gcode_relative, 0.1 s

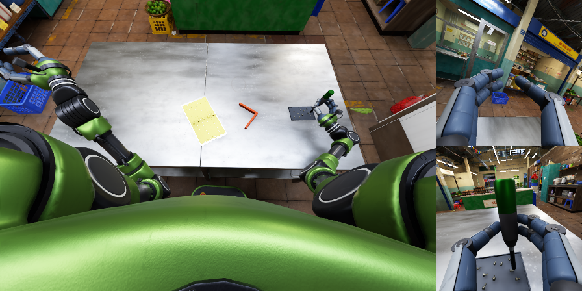R 640 -531 895, 100 1 1, 1 -100 0, 23, tips 0 -21 145, 12 19 146, -12 19 146. L 434 610 1267, 24 95 22, 92 -29 28, 19, tips 0 19 145, 12 -18 146, -12 -17 146. Base. Camera 89 2 1577, 36 2 -93, 6 -100 0

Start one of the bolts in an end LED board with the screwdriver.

T1 G91 G1 X0.8 Y3.1 Z-0.1 A0.0 B0.0 C0.0 S7.9
T2 G91 G1 X0.0 Y0.0 Z0.0 A0.0 B0.0 C0.0 S19.2
